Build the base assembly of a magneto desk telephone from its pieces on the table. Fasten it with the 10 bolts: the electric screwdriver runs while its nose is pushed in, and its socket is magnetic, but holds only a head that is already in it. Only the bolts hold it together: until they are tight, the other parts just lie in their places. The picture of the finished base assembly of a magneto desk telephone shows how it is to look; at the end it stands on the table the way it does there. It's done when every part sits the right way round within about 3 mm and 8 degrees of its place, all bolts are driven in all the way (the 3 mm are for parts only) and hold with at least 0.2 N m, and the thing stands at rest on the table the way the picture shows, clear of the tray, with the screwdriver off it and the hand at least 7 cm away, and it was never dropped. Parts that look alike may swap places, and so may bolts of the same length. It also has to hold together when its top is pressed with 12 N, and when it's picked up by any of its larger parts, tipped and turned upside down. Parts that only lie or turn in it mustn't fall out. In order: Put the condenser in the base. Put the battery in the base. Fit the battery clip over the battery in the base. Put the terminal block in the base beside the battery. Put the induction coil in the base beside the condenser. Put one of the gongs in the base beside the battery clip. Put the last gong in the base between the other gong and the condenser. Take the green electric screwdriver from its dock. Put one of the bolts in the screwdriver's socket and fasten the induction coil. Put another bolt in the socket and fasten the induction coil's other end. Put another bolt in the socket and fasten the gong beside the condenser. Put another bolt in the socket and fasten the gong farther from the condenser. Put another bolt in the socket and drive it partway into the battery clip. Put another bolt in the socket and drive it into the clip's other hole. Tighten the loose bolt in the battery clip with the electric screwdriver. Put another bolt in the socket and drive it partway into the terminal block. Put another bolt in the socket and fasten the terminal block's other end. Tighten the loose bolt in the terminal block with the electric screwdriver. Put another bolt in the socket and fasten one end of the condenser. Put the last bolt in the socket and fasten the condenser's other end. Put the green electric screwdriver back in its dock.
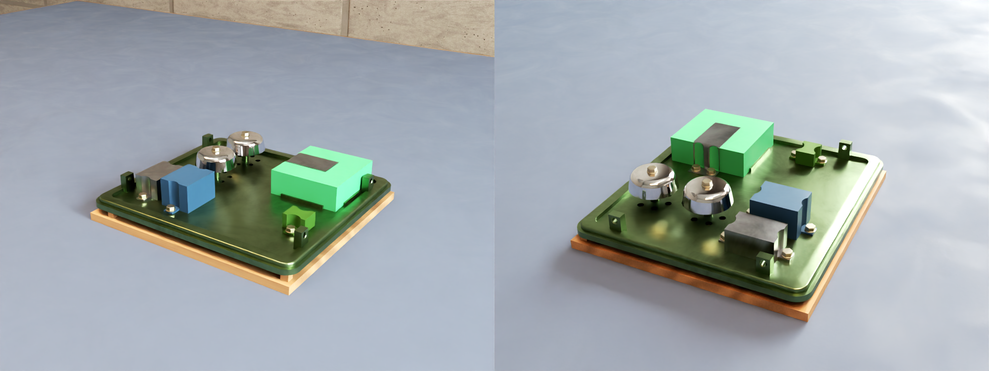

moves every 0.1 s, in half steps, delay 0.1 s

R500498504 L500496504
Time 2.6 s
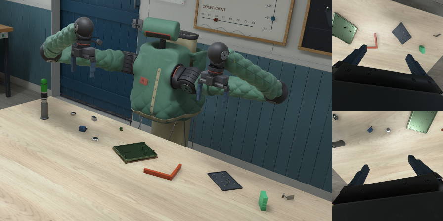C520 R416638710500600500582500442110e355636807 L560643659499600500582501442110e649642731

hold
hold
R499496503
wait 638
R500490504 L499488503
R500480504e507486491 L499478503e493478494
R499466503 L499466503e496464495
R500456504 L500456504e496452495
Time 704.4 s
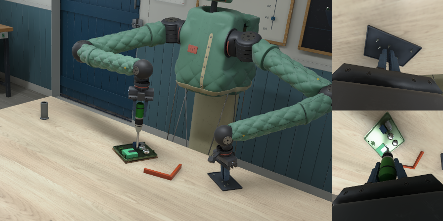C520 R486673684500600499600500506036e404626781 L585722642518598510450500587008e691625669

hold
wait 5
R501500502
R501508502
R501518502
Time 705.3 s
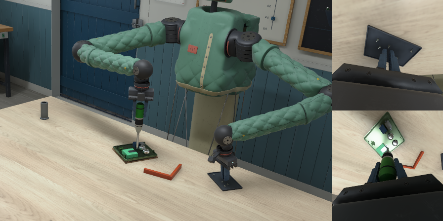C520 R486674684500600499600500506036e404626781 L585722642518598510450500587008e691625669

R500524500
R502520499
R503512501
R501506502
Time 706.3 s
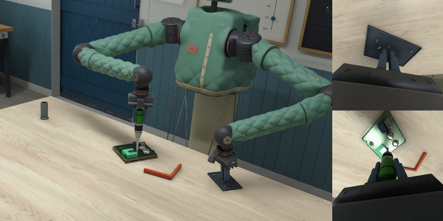C520 R486681683500600499600500506036e405630781 L585722642518598510450500587008e691625669

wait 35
R499498503
R499500503
R499500503
R500500504
R500500504
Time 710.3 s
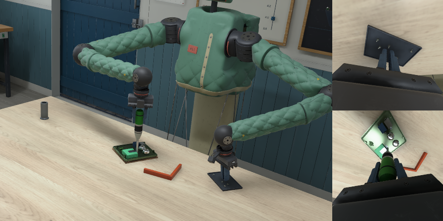C520 R486682683500600499600500506036e405630782 L585722642518598510450500587008e691625668

hold
R499498503
hold
R499500503
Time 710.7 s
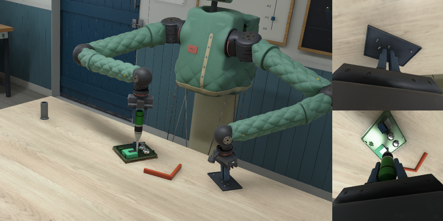C520 R486682684500600499600500506036e405630782 L585722642518598510450500587008e691625668

hold
R501498502
hold
hold
R499498503
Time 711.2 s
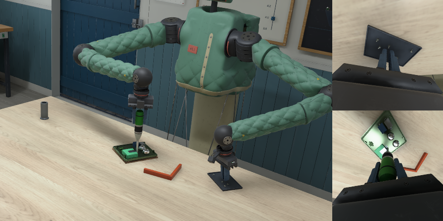C520 R486682683500600500600500506036e405630781 L585722642518598510450500587008e691625668

R499496503
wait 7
Re527596504
hold
R499502503
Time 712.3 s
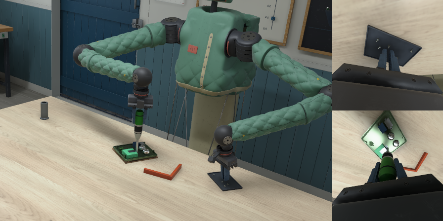C520 R486682683500600499600500506036e406636782 L585722642518598510450500587008e691625668

R497494497
R502498499
R503498501
R504498505
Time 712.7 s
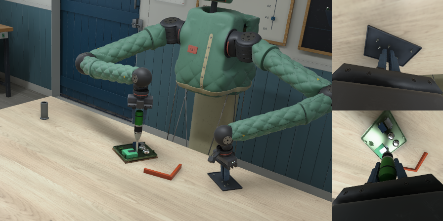C520 R485682683500600500600500506036e408642782 L585722642518598510450500587008e691625669

hold
R500496506
R499496507
R497498508
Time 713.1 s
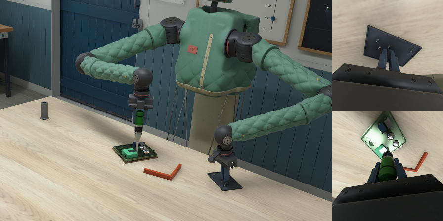C520 R486682683499600499600501506036e408642782 L585722642518598510450500587008e691625668

R496498506
R497498503
R496496500
R497498499
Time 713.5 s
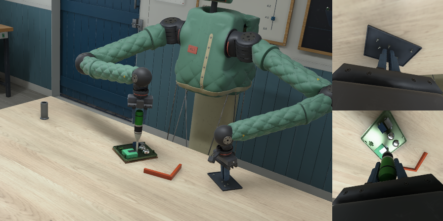C520 R485682684501600498600499506036e408642784 L585722643518598510450500587008e691625669

R499498498
R503498501 L499496503
R501498504
hold
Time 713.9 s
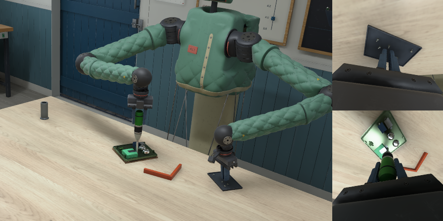C520 R485682683500600500600500506036e408642782 L585722642518598510450500587008e691625668

R500498504
hold
hold
hold
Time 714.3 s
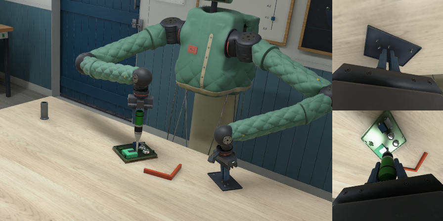C520 R486682683500600499600500506036e408642783 L585722643518598510450500587008e691625668

Re530570499 Le486498491
hold
R500504504
R499504503
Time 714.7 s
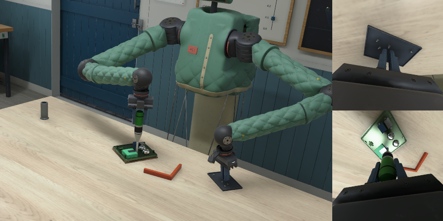C520 R485682683500600499600500506036e411651783 L585722642518598510450500587008e690624668

R500508504
R500506504
R499506503
R499508503
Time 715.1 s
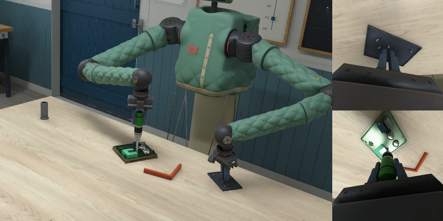C520 R485683683500600499600500506036e411651784 L585722643518598510450500587008e690624668

hold
hold
hold
hold
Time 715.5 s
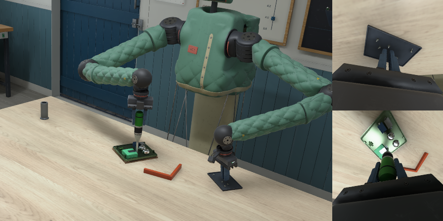C520 R485683683500600499600500506036e411651784 L585722643518598510450500587008e690624668

hold
hold
Re518532497
hold
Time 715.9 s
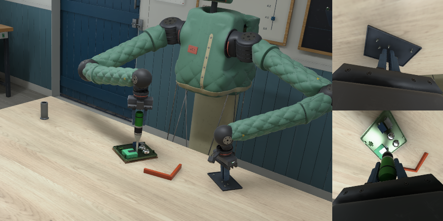C520 R485683683500600499600500506036e411651784 L585722642518598510450500587008e690624668

R501500504e507506495
R500492504e496480491
R501490504
hold
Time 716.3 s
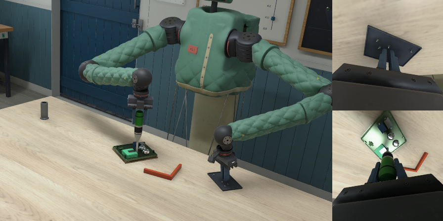C520 R485683683500600499600500506036e412653784 L585722642518598510450500587008e690624668

hold
hold
hold
hold
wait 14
